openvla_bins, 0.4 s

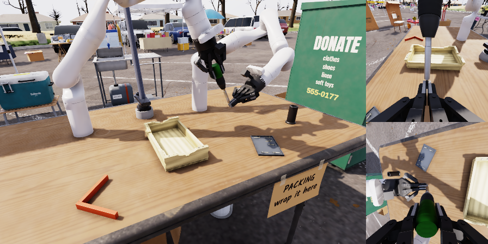R 128 -197 761, 43 72 55, -80 58 -13, 33. L 220 -86 857, -77 63 -11, -44 -39 81, 2. Camera 460, -4 -90 -43

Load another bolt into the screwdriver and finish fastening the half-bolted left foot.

128 128 128 128 128 128 1 128 128 128 128 128 128 15
